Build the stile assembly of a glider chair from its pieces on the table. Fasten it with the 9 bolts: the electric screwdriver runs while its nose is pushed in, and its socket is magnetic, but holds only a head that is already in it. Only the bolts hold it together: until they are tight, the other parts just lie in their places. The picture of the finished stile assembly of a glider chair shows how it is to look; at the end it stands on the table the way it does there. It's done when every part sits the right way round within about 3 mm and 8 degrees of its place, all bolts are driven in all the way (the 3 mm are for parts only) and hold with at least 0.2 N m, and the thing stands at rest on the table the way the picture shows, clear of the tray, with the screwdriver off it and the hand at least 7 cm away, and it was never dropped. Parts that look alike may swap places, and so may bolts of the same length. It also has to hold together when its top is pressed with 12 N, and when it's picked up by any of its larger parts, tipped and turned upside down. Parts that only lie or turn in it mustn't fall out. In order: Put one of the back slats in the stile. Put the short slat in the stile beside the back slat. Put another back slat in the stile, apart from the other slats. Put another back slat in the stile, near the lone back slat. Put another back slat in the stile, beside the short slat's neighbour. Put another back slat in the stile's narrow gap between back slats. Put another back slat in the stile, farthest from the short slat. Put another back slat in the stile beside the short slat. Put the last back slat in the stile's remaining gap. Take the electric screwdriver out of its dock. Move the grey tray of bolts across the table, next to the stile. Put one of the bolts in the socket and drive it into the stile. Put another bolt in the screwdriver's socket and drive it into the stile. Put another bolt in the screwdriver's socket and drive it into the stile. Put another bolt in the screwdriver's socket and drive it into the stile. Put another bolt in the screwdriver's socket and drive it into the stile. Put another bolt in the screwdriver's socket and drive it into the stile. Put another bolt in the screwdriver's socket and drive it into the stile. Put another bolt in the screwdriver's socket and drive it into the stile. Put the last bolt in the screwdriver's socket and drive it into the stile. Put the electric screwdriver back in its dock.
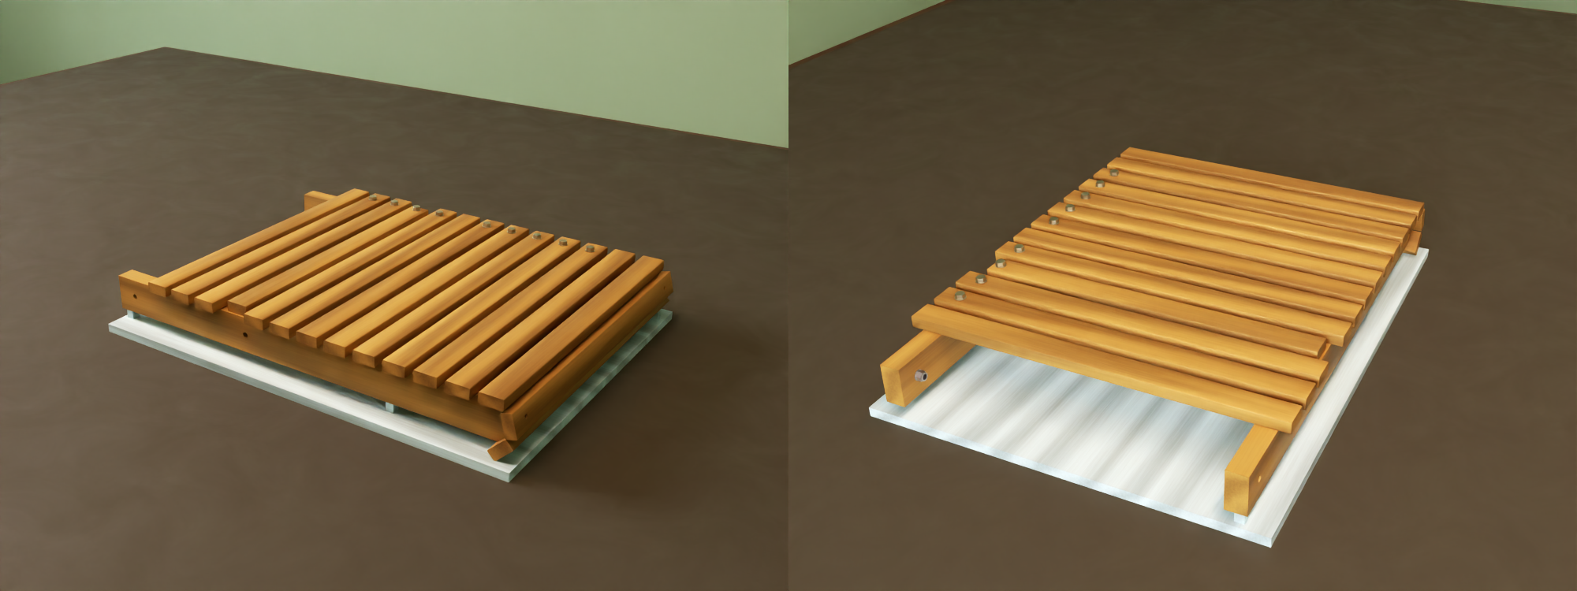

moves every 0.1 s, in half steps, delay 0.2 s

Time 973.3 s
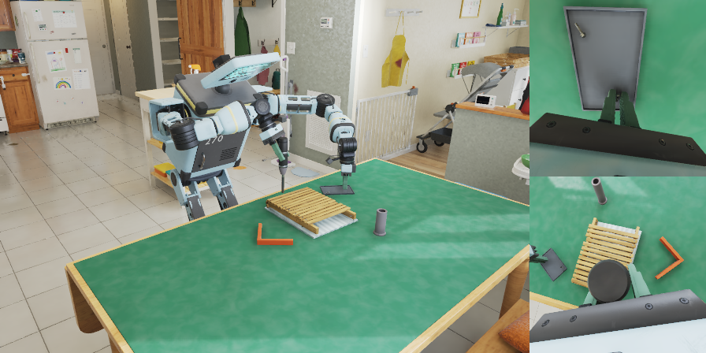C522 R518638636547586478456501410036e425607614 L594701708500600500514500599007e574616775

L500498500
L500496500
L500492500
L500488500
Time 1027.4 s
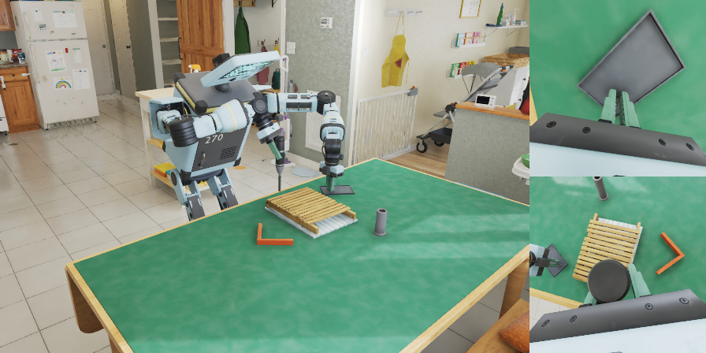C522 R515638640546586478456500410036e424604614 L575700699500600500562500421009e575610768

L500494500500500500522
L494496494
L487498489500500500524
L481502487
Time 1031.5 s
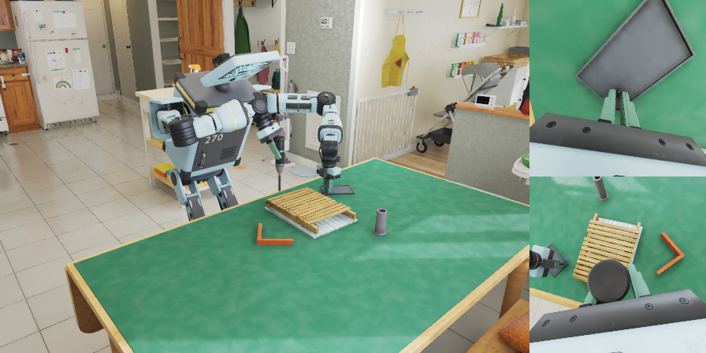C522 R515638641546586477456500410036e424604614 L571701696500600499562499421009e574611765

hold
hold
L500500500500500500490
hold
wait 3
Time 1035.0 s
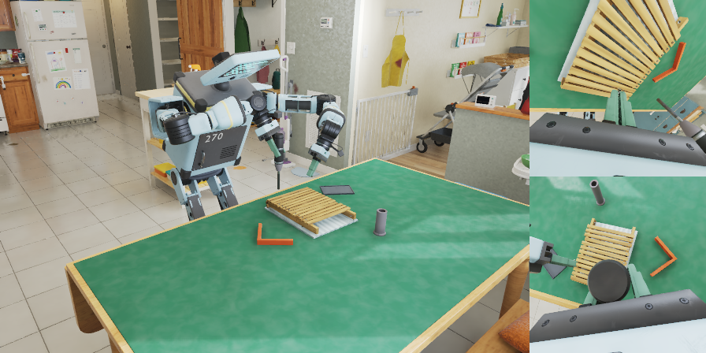C522 R514633634546586478456500410036e421602613 L544667662456583467452447430001e573611758

R489466463 L441484430432558497500
R491468463 L443490432428554493500
R491470463 L443500434426550491500e479564460
R492472467 L443510434425544488500
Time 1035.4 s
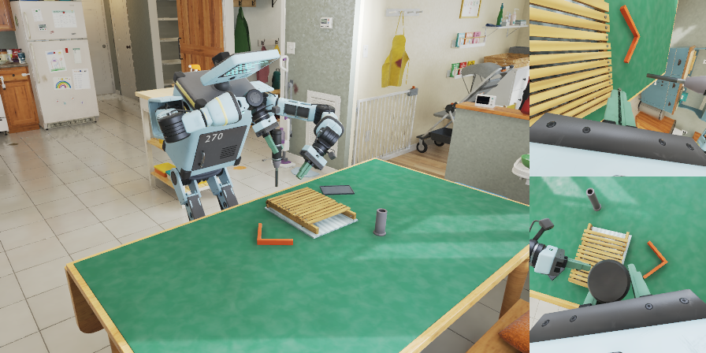C522 R511626626546586478456500410036e417599612 L531663646439565454431428490001e571622749

R494472469 L443516434423540488500
R494472473 L445518434421534486500
R494480477 L445526434421530486500
R495484482 L451524436423524484500
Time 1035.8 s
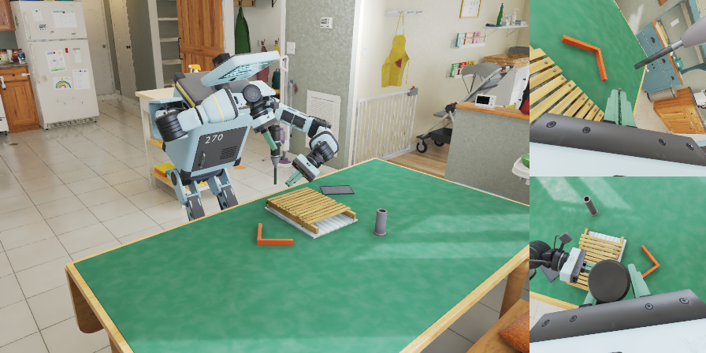C522 R510621619546586478456500410036e414598612 L519665632427543446432446549001e564638739

R497488488 L458522443431518487500
R497490492 L467518455447512490500
R498492494 L476512470465506491500
R498494496 L487506485480504495500
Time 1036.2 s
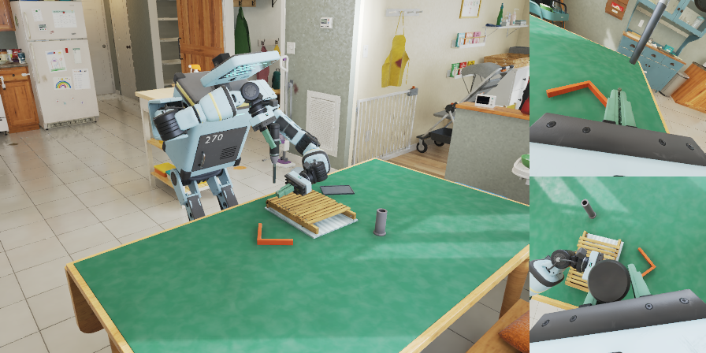C522 R509618615546586478456500410036e413597612 L509671617421518442440491579001e547656726

hold
L500500500498500500500
hold
hold
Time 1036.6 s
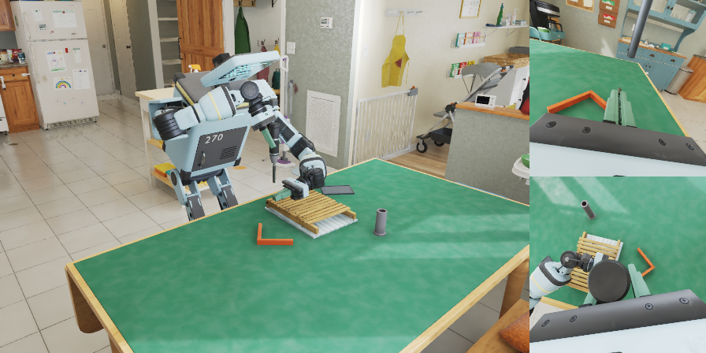C522 R509618615546586478456500410036e413597611 L507672615420515442441500581001e544658724

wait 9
R500502502
R500512502
R500522500
R500528498
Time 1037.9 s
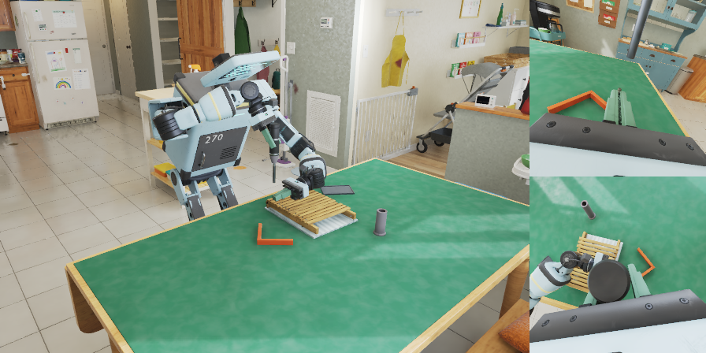C522 R509618615546586478456500410036e413597611 L507672615420515442441500581001e544658724

R500526500
R500518500
R500506500
hold
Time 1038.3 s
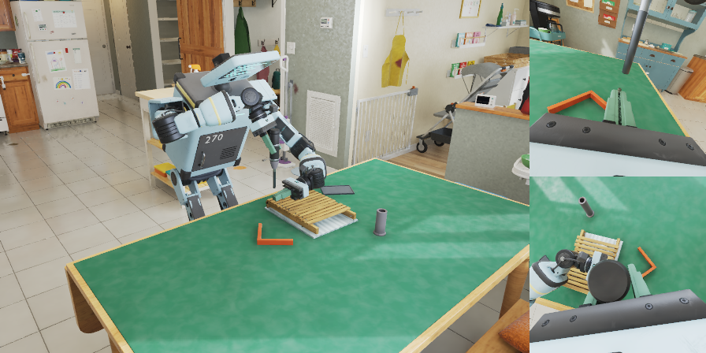C522 R509624615546586478456500410036e412600611 L507672615420515442441500581001e544658724

hold
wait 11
R498502502
R498508500
R500514500
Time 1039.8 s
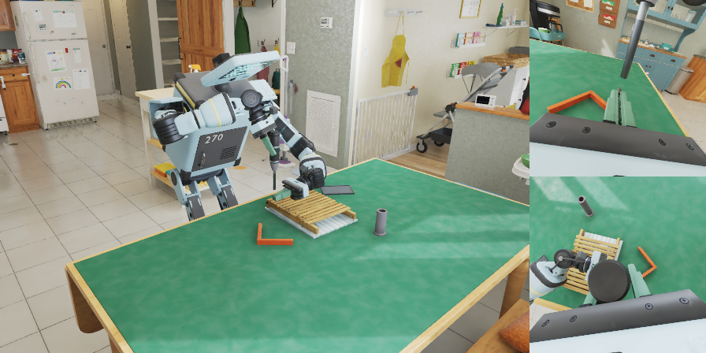C522 R509625615546586478456500410036e412601611 L507672615420515442441500581001e544658724

R500516500
R500512500
R498504500
hold
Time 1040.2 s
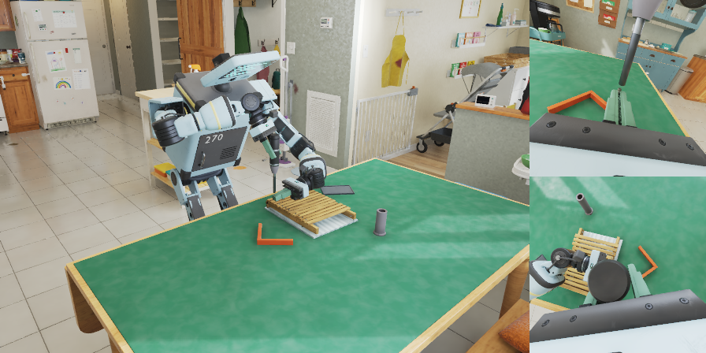C522 R509629615546586478456500410036e412603610 L507672615420515442441500581001e544658724

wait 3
R498500500
R496502500
R496504500
R498502500
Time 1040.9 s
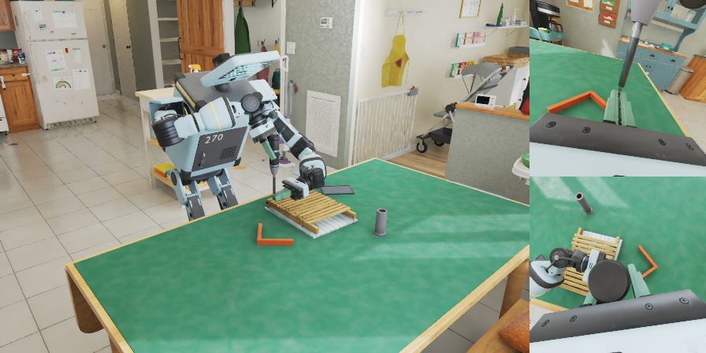C522 R509629615546586478456500410036e411603610 L507672615420515442441500581001e544658724

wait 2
R500498500
R502500502
hold
R504498502
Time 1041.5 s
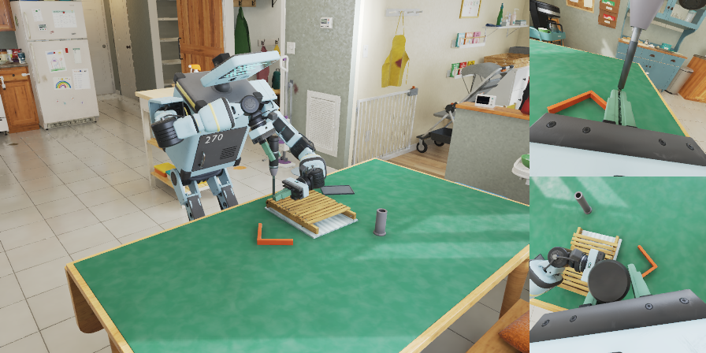C522 R509630614546586477456500410036e411603610 L507672615420515442441500581001e544658724

R504498502
R504498502
hold
R498500500
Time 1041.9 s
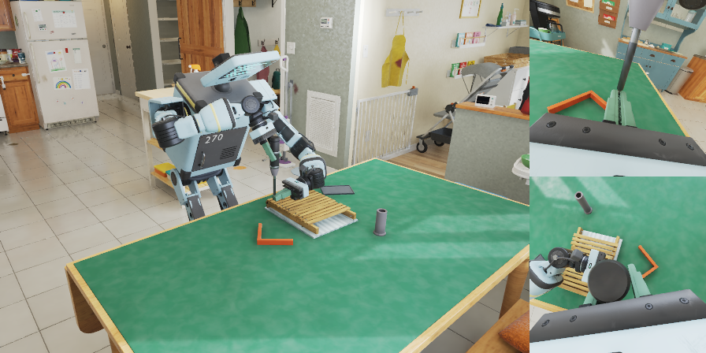C522 R510630615546586478456500410036e412603610 L507672615420515442441500581001e544658724

R496500498
hold
R496498500
R496498500
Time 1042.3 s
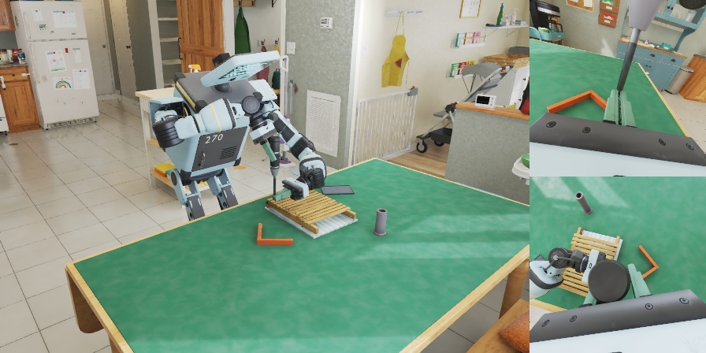C522 R509631614546586478456500410036e411604610 L507672615420515442441500581001e544658724

R496500502
R498500502
hold
R502498502
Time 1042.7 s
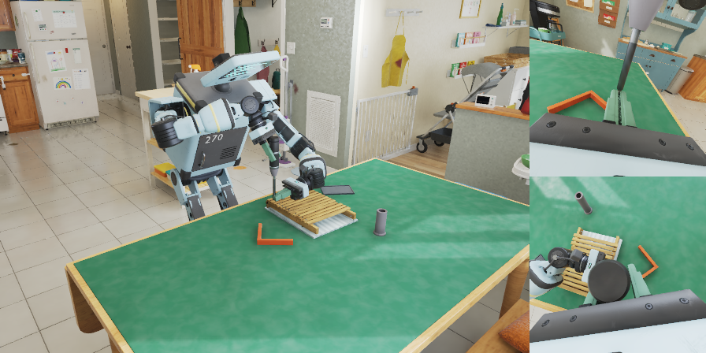C522 R509631614547585477456501410036e411604610 L507672615420515442441500581001e544658724

hold
R502500504
R502500502
R500498500 L500498500
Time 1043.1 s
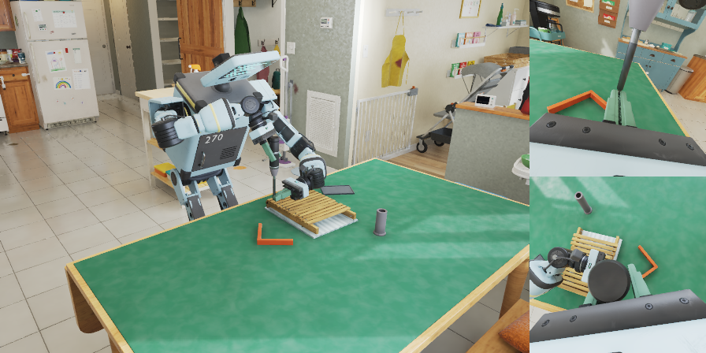C522 R509631615546586477456500410036e411603610 L507672615420515442441500581001e544658724

R498498500
hold
hold
hold
